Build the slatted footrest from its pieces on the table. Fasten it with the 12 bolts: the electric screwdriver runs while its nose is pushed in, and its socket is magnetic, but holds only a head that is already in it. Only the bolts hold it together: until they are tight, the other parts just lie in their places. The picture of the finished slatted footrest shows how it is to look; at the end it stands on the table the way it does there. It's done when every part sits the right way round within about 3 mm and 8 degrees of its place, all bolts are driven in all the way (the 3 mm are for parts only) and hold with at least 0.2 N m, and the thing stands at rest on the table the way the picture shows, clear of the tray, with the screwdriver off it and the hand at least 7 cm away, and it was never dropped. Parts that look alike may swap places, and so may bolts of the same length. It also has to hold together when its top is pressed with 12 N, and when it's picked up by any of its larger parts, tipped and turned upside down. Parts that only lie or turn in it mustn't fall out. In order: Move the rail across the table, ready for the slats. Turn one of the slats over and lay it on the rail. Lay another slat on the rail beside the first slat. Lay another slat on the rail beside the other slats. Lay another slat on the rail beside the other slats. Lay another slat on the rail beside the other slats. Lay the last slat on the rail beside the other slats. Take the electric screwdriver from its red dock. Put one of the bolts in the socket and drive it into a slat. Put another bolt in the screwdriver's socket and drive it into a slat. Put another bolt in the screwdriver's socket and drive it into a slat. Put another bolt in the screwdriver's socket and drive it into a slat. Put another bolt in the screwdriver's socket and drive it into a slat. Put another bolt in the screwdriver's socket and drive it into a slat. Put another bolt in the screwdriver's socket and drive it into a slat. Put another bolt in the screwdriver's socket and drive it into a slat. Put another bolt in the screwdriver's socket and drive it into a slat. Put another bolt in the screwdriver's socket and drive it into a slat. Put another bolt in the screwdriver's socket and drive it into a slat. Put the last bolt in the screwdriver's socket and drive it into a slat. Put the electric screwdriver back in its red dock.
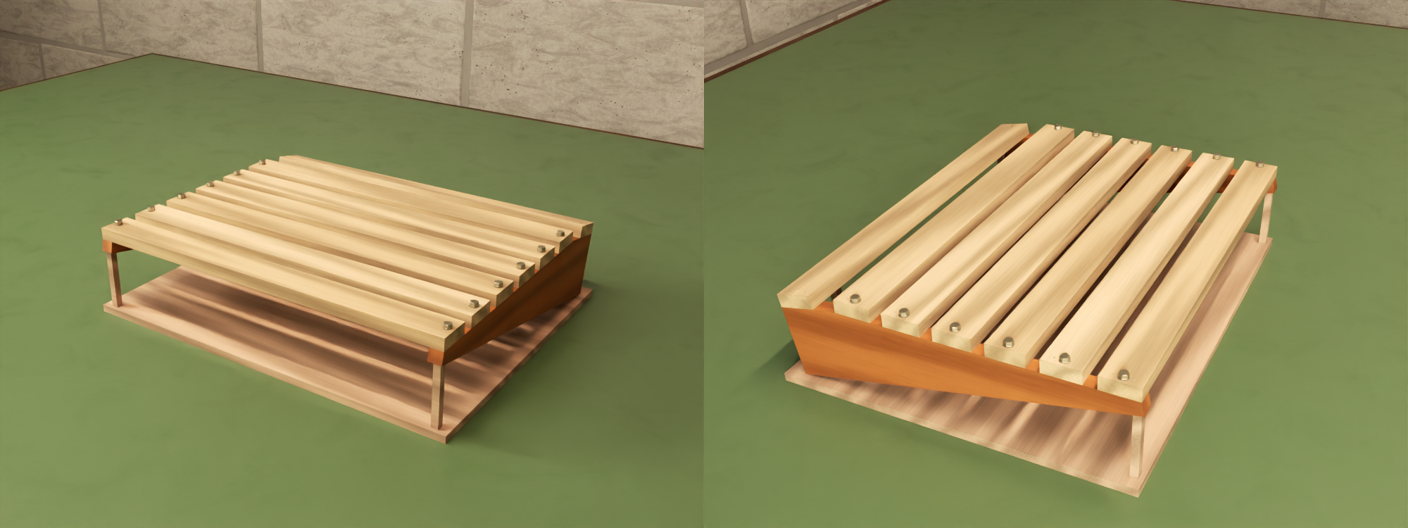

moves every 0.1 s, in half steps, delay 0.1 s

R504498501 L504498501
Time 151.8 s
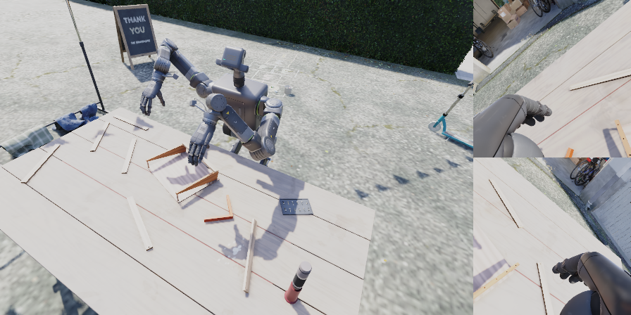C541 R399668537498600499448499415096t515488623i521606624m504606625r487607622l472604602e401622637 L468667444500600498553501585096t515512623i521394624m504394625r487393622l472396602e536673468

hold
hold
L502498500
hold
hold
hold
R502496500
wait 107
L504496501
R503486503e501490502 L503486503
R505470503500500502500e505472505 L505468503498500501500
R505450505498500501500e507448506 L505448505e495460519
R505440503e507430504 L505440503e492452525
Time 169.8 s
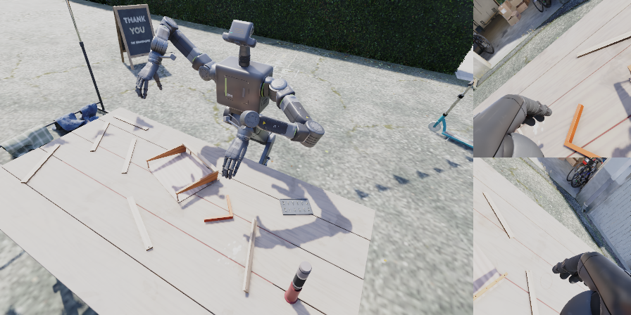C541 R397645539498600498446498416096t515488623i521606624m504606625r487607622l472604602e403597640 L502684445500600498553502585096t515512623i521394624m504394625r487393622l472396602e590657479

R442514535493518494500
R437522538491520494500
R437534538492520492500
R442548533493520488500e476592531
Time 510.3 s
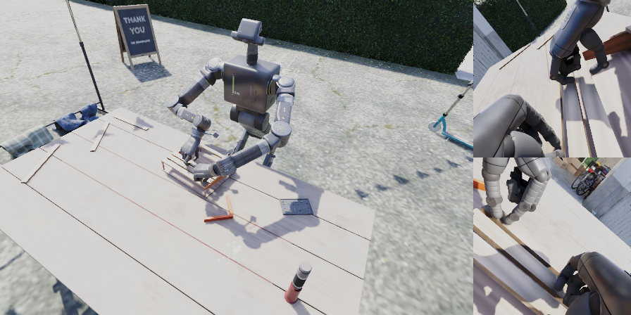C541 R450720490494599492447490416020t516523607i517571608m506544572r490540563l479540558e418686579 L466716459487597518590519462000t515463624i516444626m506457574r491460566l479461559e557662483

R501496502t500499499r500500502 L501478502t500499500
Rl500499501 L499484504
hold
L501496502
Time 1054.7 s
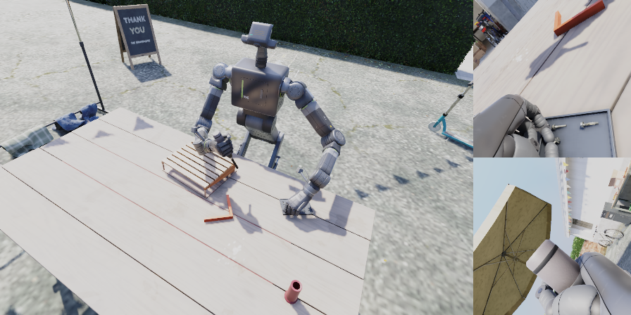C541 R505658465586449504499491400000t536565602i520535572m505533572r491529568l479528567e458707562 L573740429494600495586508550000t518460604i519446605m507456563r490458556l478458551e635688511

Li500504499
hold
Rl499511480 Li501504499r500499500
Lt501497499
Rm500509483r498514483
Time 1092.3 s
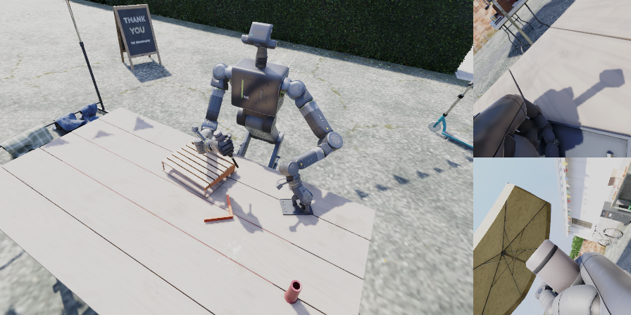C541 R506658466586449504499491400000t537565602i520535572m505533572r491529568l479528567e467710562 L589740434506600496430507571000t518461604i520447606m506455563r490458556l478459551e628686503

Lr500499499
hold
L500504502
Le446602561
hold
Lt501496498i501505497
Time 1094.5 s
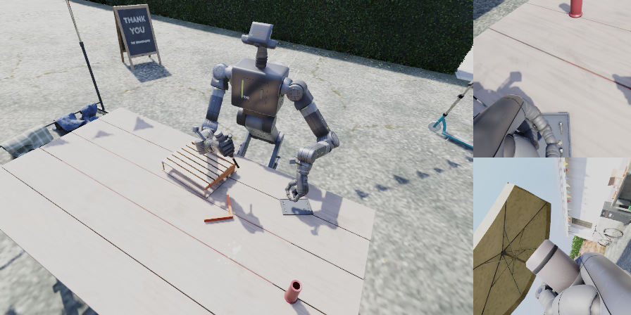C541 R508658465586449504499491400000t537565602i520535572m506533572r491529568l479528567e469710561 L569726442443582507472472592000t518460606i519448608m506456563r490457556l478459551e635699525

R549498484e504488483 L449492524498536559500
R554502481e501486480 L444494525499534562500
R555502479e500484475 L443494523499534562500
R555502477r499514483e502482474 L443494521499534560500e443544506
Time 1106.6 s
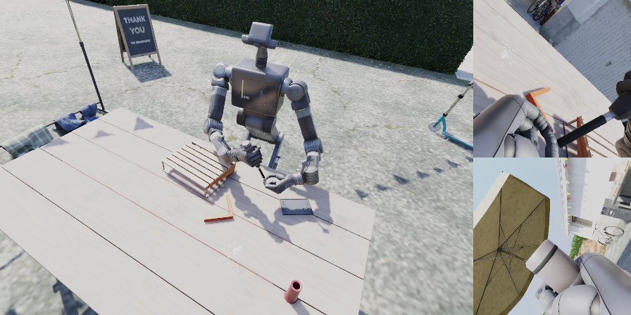C541 R537661453586449504499491400000t536565602i519535572m505533572r491529568l479528567e474701549 L540708452413515547544482588000t517458606i520449607m506457565r490457558l479459553e618710526

Lr500502506l500501503
Lm500499505r500500504l500500502
Rm501509484 Lr500500502
Rr499514483l499511480 Ll500500502
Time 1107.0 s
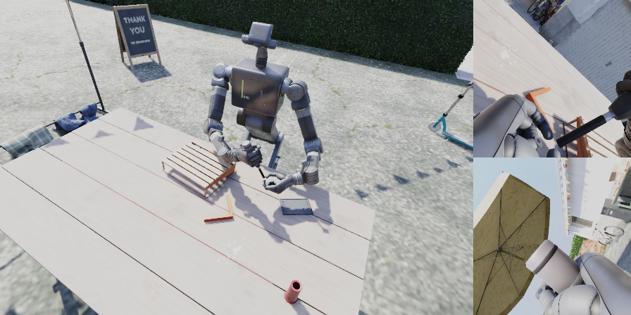C541 R537661453586449504499491400000t536565602i519535572m505533572r491529568l479528567e474701549 L540708452413515547544482588004t517467606i518439608m506457574r490460565l479461557e618710526

Rt498506497 L500498502r500500501
L501500502
L503504503l500500501
Rm500509484 L505510503
L507516504
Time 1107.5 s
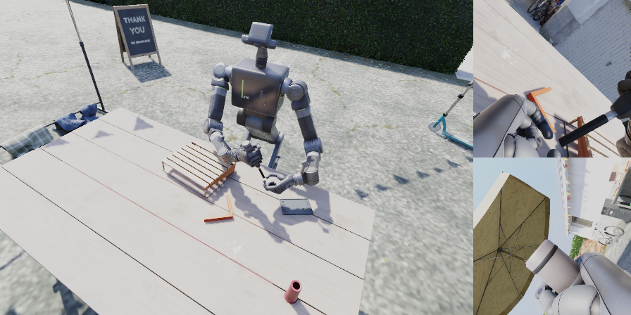C541 R537661453586449504499491400000t537565602i519535572m506533572r491529568l479528567e474701549 L540709452413515547544482588005t517468606i518438608m507456575r490460566l478461559e618710526

L509520504
Rt497507496 L509518504
L507512504
Rl500511479 L503506503
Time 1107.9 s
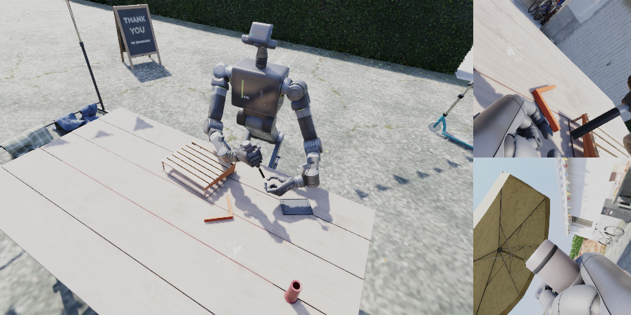C541 R537661453586449504499491400000t537565602i519535572m506533572r491529568l479528567e474701549 L542714453413515547544482588005t517468606i518438608m507456575r490460566l478461559e618711527

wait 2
Rm499509484
hold
Rt497507495
Rr498514483
hold
R497496503
R488496507t498506496e483498502 L499496504495500495500
R474494514500500502500m500509484e464498505 L497494503491502487500
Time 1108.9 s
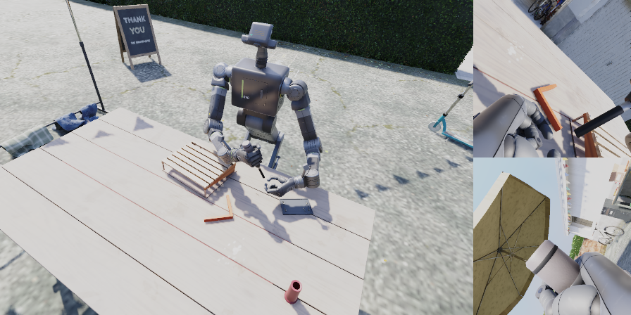C541 R536661453586449504499491400000t536566601i519535572m505533572r491529568l479528567e473701549 L543714453413515547544482588005t517468606i518438608m507456575r490460566l478461559e619711527

R453490523 L495490505482502473500
R433486531 L492486506476504463500
R414484540e449516539 L489484510469504453500
R401482547t498506497 L489484512464506446500
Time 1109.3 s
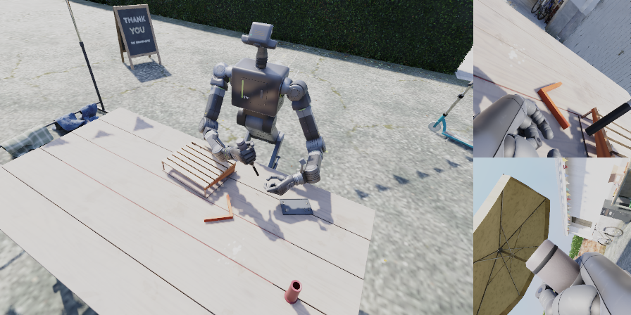C541 R526659457586450503499491400000t537566601i519535572m505533572r491529568l479528567e463703554 L542714453419538545543485589005t517468606i518438608m507456575r490460566l478461559e624706524

R393484549 L487484511461506443500
R392484551 L487486511463506443500
R392484551498498501500t497506497e440502549 L484488513463506443500
R394480552e459508548 L484488513463506441500
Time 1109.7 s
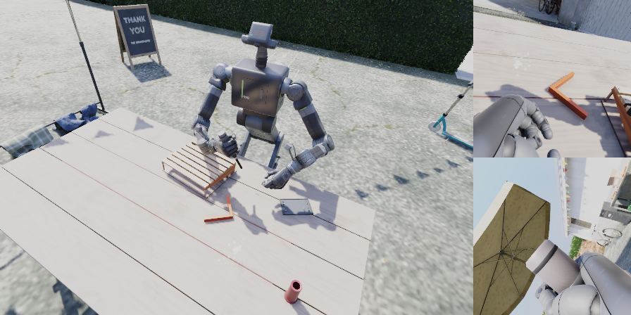C541 R505657467586450503499492400000t537565602i519535572m505533572r491529568l479528567e450704565 L541713454443575533542492590005t517468606i518438608m507456575r490460566l478461559e629698516

R397480548e470508544 L483488512463506443500
R397480548500500502500e475506541 L483488512463506443500
R395478550r499514483 L485490511466506448500
R394478552l499511480 L487492511470504455500
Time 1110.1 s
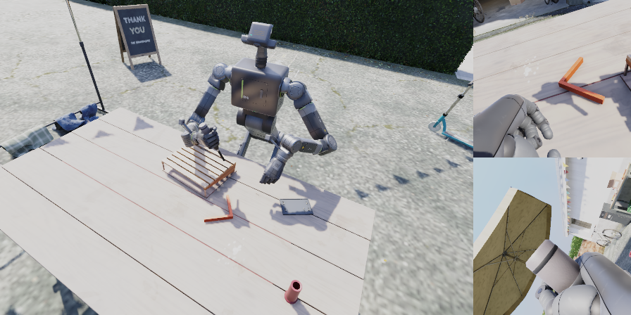C541 R487654475587450504499491400000t537565602i519535572m505533572r491529568l479528567e445706572 L539712455474595515543498590005t517468606i518438608m507456575r490460566l478461559e625694508

R395478550498498501500i503510483m501509485 L492496508477504467500
R397482548e471492526 L494496507485504478500
R407486543
R421488536 L500498502
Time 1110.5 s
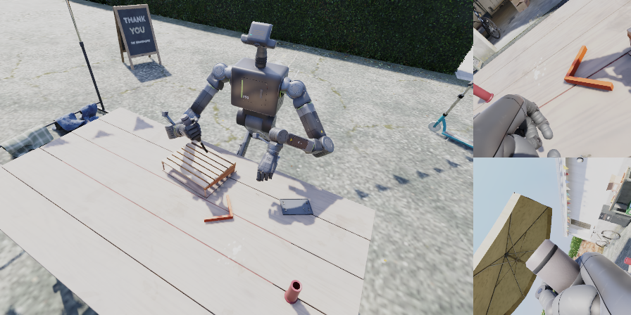C541 R466651485587451504500491400000t537565602i520535572m506533572r491529568l479528567e438704579 L538711456499600499546502589005t517468606i518438608m507456575r490460566l478461559e619693503

R442488527e485492509 L501498502500500500500
R463490517e500500498
R483494510m500509484
hold
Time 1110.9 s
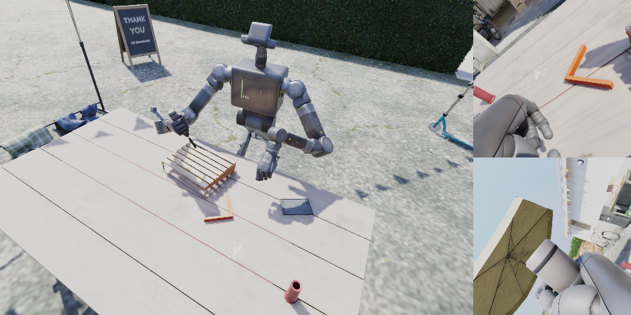C541 R453649490587451504500491400000t537565602i520535572m506533572r492529568l479528567e435703582 L538711456500600498546502589005t517468606i518438608m507456575r490460566l478461559e619693502

hold
Rr498514483
hold
Rm499509485l500511479
hold
hold
hold
hold
Ri502510482
hold
Rt497506496
hold
hold
Rm500509484
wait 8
Rl499511480
hold
Rt498505497
hold
hold
hold
hold
hold
Rm501509485
hold
hold
Rl500511479
hold
hold
Rm500509484
hold
hold
Rr499514482
hold
hold
Rm499509485
Rt497505498
Rl500511480
hold
Rr498514483
hold
L500500500
R504496501 L503508497500502500500
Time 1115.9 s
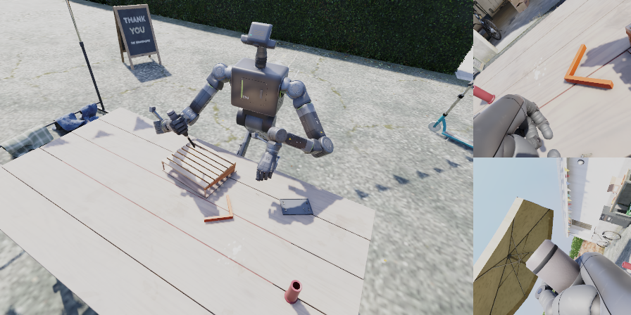C541 R452649490587451504500491400000t537565602i520535572m505533572r491529568l479528567e435703582 L538711456500600498546502589005t517468606i518438608m507456575r490460566l478461559e619693502

Rt497506496i502511483 L504520493500508500500
R506496501 L508538485500514500500
R506494501m500509484 L509550480498520500500
L512558476500522500500
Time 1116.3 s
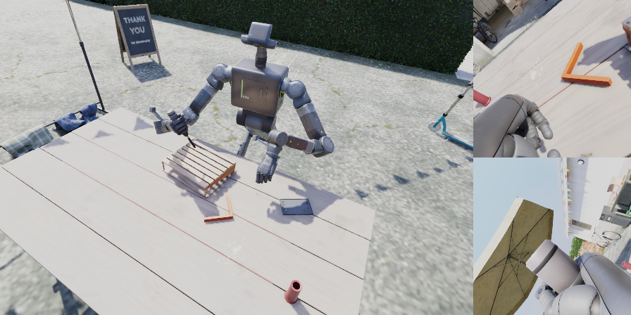C541 R452649490587451504500491400000t536565602i519535572m505533572r491529568l479528567e436703581 L538715454500600498551501586005t517468606i518438608m507456575r490460566l478461559e621693503

R504494501l499511480 L512556478500520502500
L510544484500516502500
L504528491498510501500
L503512497
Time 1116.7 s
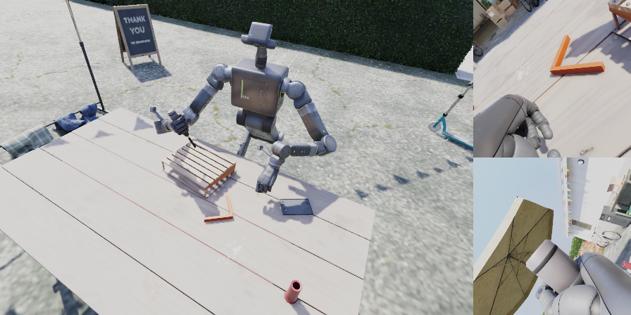C541 R453649490587451504500491400000t536565602i519535572m505533572r491529568l479528567e436703581 L540726450500600498562501579005t517468606i518438608m507456575r490460566l478461559e625693506

L502502500500502500500
hold
hold
hold
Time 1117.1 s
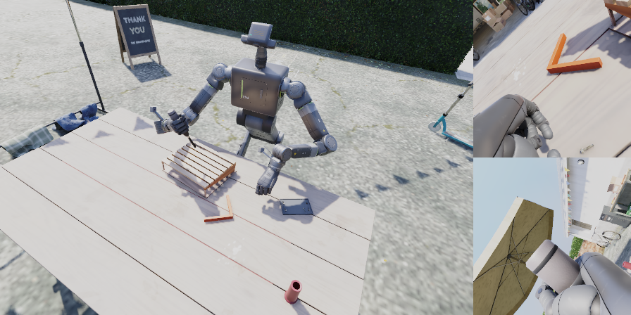C541 R453649490587451504500491400000t536565602i519535572m505533572r491529568l479528567e436703581 L540728449500600498564502577005t517468606i518438608m507456575r490460566l478461559e625693507

hold
hold
hold
Rm501509485l500511480
hold
hold
hold
hold
Rt498505497i503510483
Rm500509484
hold
Rr499514484
hold
hold
hold
Rm499509485
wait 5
Ri502510482 L500498502
L497502505
Rr498514483 L494510509498500501500
L490520516495500503500
Rm500509484 L486528523495500503500
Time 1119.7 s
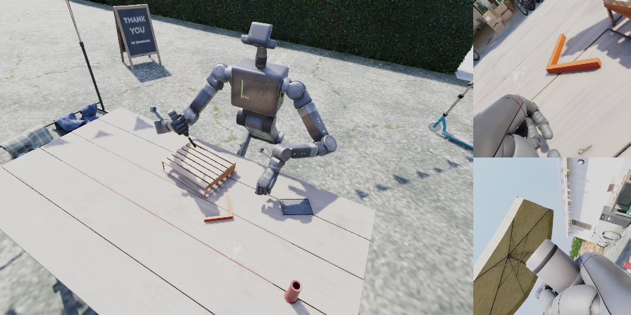C541 R453649490587451504500491400000t537565602i520535572m505533572r491529568l479528567e436703581 L540729450499600497564503577005t517468606i518438608m507456575r490460566l478461559e625695508

L483534525495500503500
L486536521495500503500
L490530514
L495524511
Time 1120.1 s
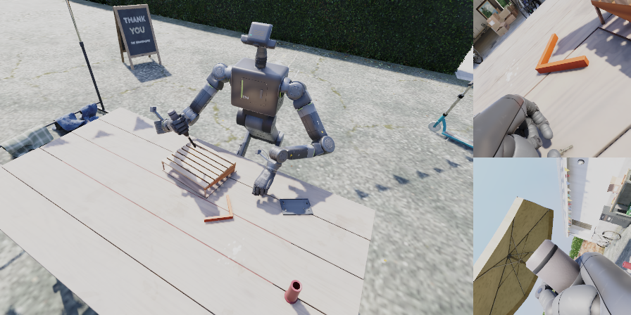C541 R453649490587451504500491400000t537565602i520535572m505533572r491529568l479528567e436703581 L537735453497600494564506577005t517468606i518438608m507456575r490460566l478461559e624698511

L497512505
L501508502
R501496502 L502502500
hold
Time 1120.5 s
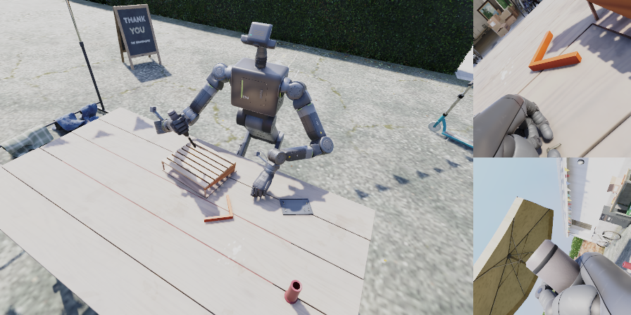C541 R453649490587451504500491400000t537565602i520535572m505533572r491529568l479528567e436703581 L536739455497600494564506577005t517468606i518438608m507456575r490460566l478461559e624700513

Rl499511480
hold
Rt497506497
hold
L501500502
L501502502
L500504502
L500506502
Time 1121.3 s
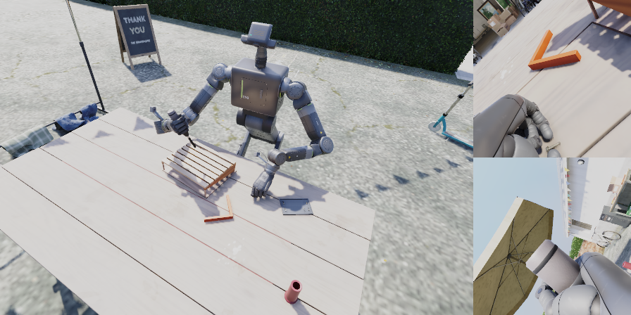C541 R453649490587451504500491400000t537565602i520535572m505533572r491529568l479528567e436703581 L536740455497600494564506577005t517468606i518438608m507456575r490460566l478461559e624700513

L500506502
Rl500511480 L502506500
hold
Lt500497501i500503500
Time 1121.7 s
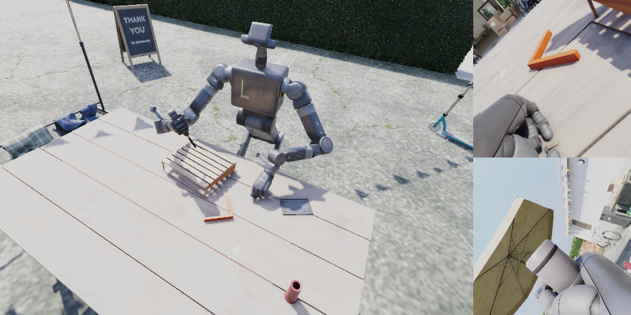C541 R453649490587451505500491400000t537565602i520535572m505533572r491529568l479528567e436703581 L536740455497600494564507577005t517467605i518438607m507456575r490460566l478461559e624700513

Rm501509485 Lt500499500i500502499m500500499
Lt501496499i501504499m500500497r500500497l501500498
Lt501494498i501505498
Lt501495499m500500497r500500497l501500497
Lm500500497r500500497
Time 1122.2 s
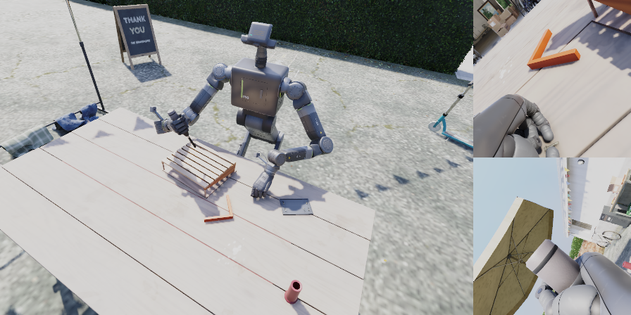C541 R453649490587451504500491400000t537565602i520535572m506533572r491529568l479528567e436703581 L536741454497600494564507577000t518462604i519443606m507456572r490460564l479461558e624700513

L501504502t500498500i500502500m500500497r500500497l501500498
Rm500509485 Lt500498500i500502500m500500497r500500497l500500498
Lt500498500i500502500m500500497r500500497l500500498
Lt500498500i500503500m500500497l500500498
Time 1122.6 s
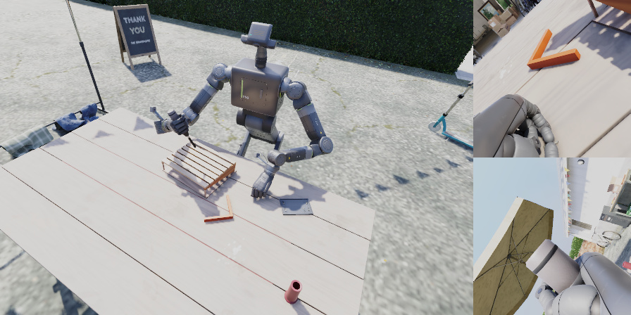C541 R453649490587451504500491400000t537565602i520535572m506533572r491529568l479528567e436703581 L536741454497600494564507577000t518460604i519445605m507456569r490460561l479461555e623700513

L501506504t500498500m500500497r500499497l500499498
Lt500497500m500500497l500499498
Rm499509484 Lt500497499i500503499l500499498
Lm500499498r500499498
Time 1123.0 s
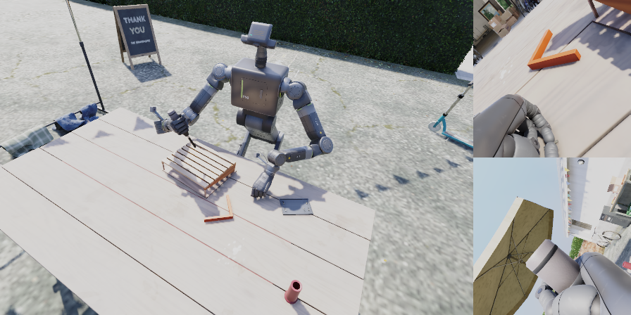C541 R453649490587451505500491400000t537565602i520535572m506533572r491529568l479528567e436703581 L536741454497600493564507577000t518459604i519446606m507456564r490459558l479460552e623700513

Li501504499l500499499
Lr499499499
L503506505r499498499
hold
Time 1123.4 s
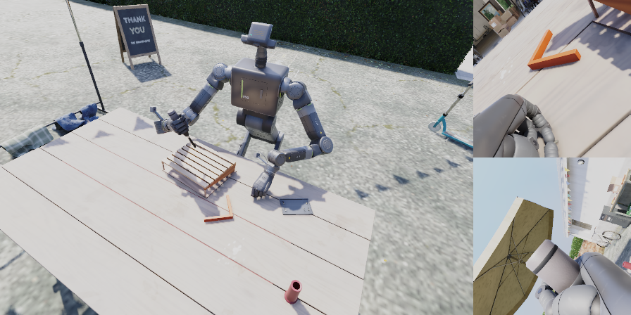C541 R453649490587451504500491400000t537565602i520535572m505533572r491529568l479528567e436703581 L536741454497600493563507577000t518459604i519446606m507455563r490458556l478459551e624700513

Lt500498500i500503500
Lt500499500i500502500m500500501r500500501l500500501
Lm500501502r500501502l501501502
Rr499514483 Lm500501503r500501503e483530529
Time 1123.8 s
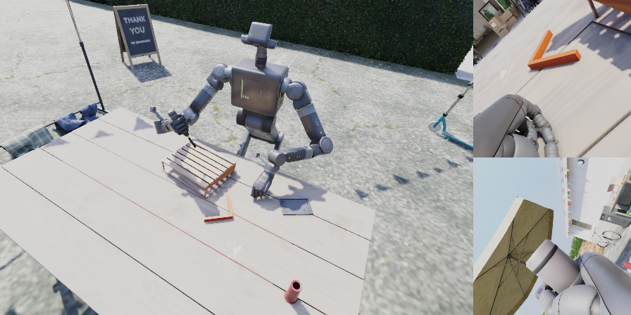C541 R453649490587451504500491400000t537565602i520535572m505533572r491529568l479528567e436703581 L536741454497600493563507577000t518459604i519446606m507455563r490457556l478458551e624700513

Rm500509485 L503504503l501501502
Rt497506496 L503498503m500500502
L503492503
L503484503500500500500
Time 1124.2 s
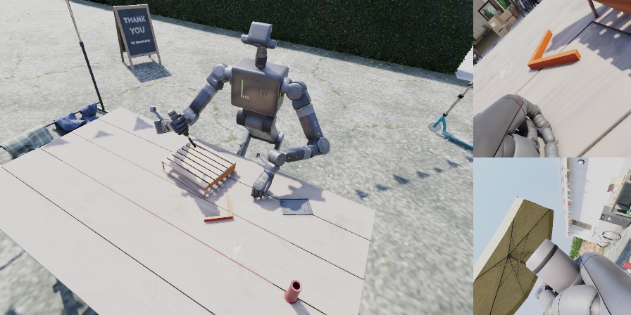C541 R453649490587451504500491400000t537565602i520535572m505533572r492529568l479528567e436703581 L536740455497600494564507577000t518459605i519446606m507456566r490458559l479460554e621703516

L502480500t500497499i500503499
Lm500500499r500500499l500499499
Lt501495498i501504498m500500498
L501496502i501505498r500499498l500499498
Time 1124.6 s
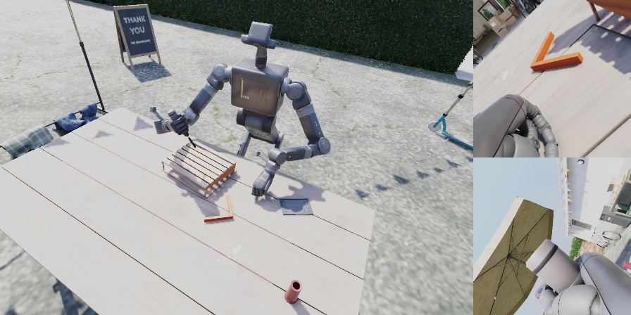C541 R453649490587451504500491400000t536565601i520535572m505533572r492529568l479528567e436703581 L536738454497600494564507577000t518459605i519446607m507456566r490458559l478459553e622703516

Rr498514483 Li501505497m500499498r500499498
Lm500499498
Ll500500499
Lr500500499
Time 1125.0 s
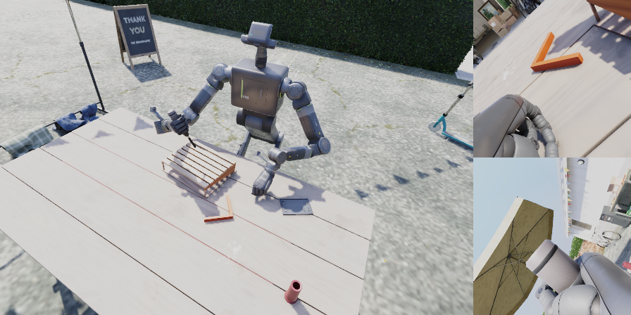C541 R453649490587451504500491400000t536565601i520535572m505533572r491529568l479528567e436703581 L536738455497600494564507577000t518459605i519446607m507455564r490457557l478459552e622703516

Ri502511483l499511480
hold
hold
hold
Rt498505497m501509484
hold
hold
hold
hold
Rl500511480
Rm500509484
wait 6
Rm499509485
hold
Rt497506497
Rr499514483 L500494502
L504492499500496500500
L511488497500488500500
L524490494500476500500
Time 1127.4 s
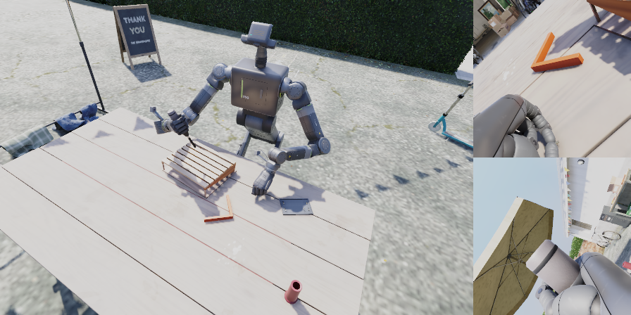C541 R453649490587451504500491400000t536565602i519535572m505533572r491529568l479528567e436703581 L537737454497600494562507578000t518459605i519446607m507455563r490457556l478459551e622703516

L533492490500464500500
Rm500509484 L548494483500454500500
L559498480500446500500
L563498479498440500500
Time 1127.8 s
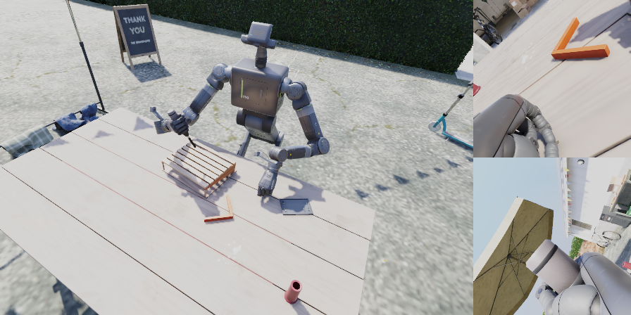C541 R453649490587451504500491400000t536565602i519535572m505533572r491529568l479528567e436703581 L545736451498600494540507592000t518459605i519446607m507455563r490457556l478459551e622705519

L563498479500438500500
L564498477500438500500
Ri503510482r498514483 L564500477500438498500
L564500477500436498500
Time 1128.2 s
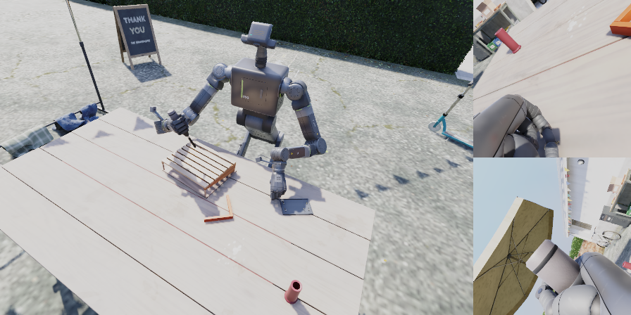C541 R453649490587451504500491400000t536565602i519535572m505533572r491529568l479528567e436703581 L557736447500600493504507600000t518459605i519446607m507455563r490457556l478459551e619708522

L564498477500438498500e475508494
L559500480500442498500
L554502481499448498500
L543506486500458500500
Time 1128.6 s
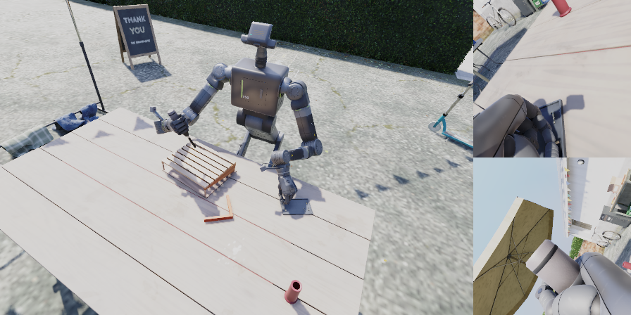C541 R453649490587451504500491400000t536565602i520535572m505533572r491529568l479528567e436703581 L570736443503600495462506592000t518459605i519446607m507455563r490457556l478459551e614710522

L532508489500470500500
Rt498506497 L518508494500484500500
L509508498
L502506500500498498500
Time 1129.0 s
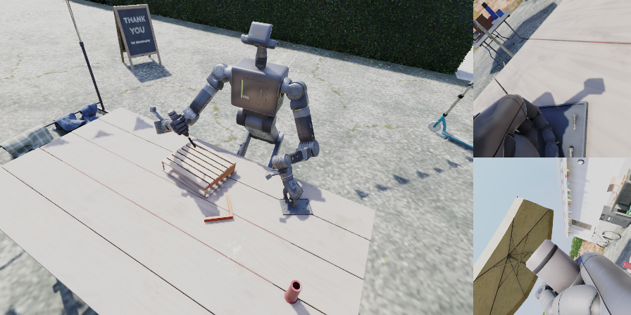C541 R453649490587451504500491400000t537565602i520535572m505533572r491529568l479528567e436703581 L578738440504600496442506582000t518459605i519446607m507455563r490457556l478459551e611711521

Rm501509485 L501504502
L500500502
hold
Ri502510482
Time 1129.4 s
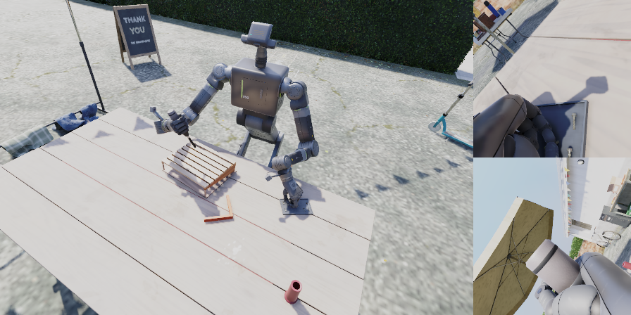C541 R453649490587451504500491400000t537565602i520535572m506533572r491529568l479528567e436703581 L578739440505600496442506581000t518459605i519446607m507455563r490457556l478459551e611711521

Rt497506496
Rm500509484
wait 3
Lt501496498
Lt500498499i500502499
Rm499509485 Lt500501500i500499500
hold
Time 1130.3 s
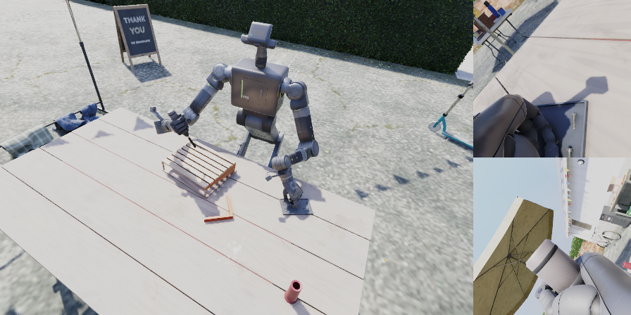C541 R453649490587451504500491400000t537565602i520535572m506533572r491529568l479528567e436703581 L578739440505600496442506581000t518459605i519446607m507455563r490457556l478459551e611711521

Rr499514483l499511480 Lt500502500i500498500
Lt500503500i500497500
Lt500506500i499494500m500501504r500502502l501501502
Lt500505501m500502507r500503504l501503503
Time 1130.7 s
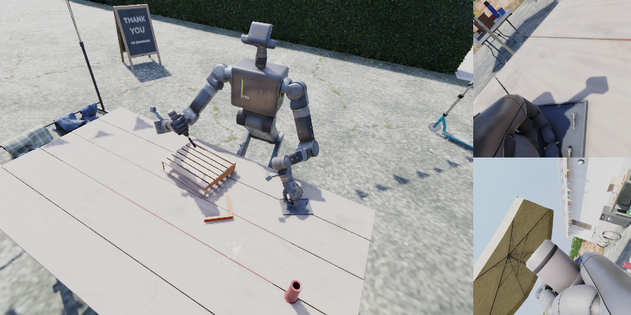C541 R453649490587451504500491400000t537565602i520535572m505533572r491529568l479528567e436703581 L578740440505600496442506581000t518462605i519444607m507455563r490457556l478459551e611711521

Lt500504501i499496501m500502508r500502506l501502505
Lt500503501m499500506l500501503
Lm500500502r500500503l500500502
Rm500509484 Lt500503501m500500502r500500502l500500502
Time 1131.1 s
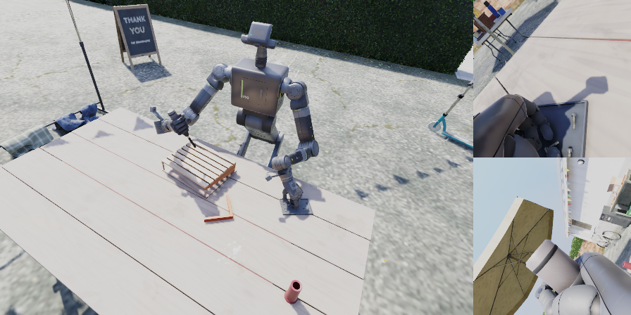C541 R453649490587451504500491400000t537565602i520535572m505533572r491529568l479528567e436703581 L578739440505600496442506581003t518466606i518439608m507457572r490460563l478461556e611711521

Lm500500502r500500502
Rr498514483 L500496502t499503501r500500502
L500492502r500500502l501500502
Rl500511480 L500482502r500500502
L500472500t500499500
